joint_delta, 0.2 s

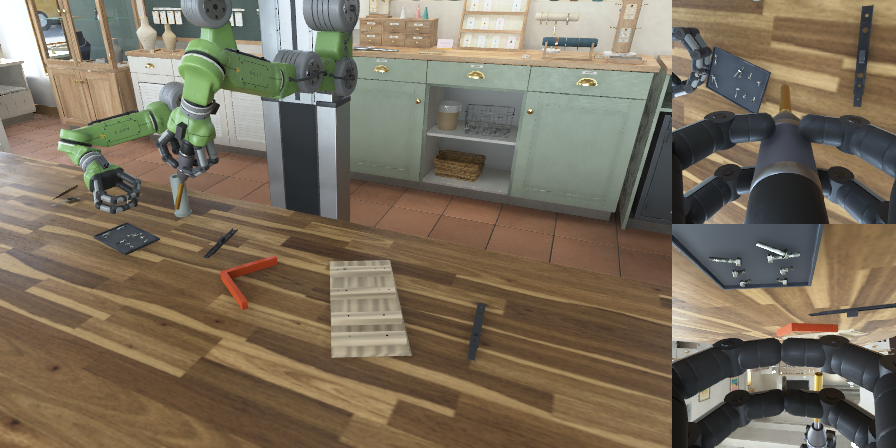R joints 26 -11 60 35 101 -119 -150, 517 -167 88, 23 85 -48, -97 26 0, 0, tips 18 -7 129, 18 6 128, -18 7 129, -18 -7 129. L joints -5 -2 92 17 81 -139 -17, 523 46 223, -9 -45 -89, -13 89 -44, 12, tips 18 15 129, 18 -13 129, -18 -12 130, -18 13 130. Torso joints 697. Base. Camera 1277 778 589, -80 -39 -46, -43 90 -1

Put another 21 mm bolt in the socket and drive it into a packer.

Rt500502499i500498499m500496498r500503498 L440554465487470544541488t500494496i503508495m503508495r503490494 B500500500
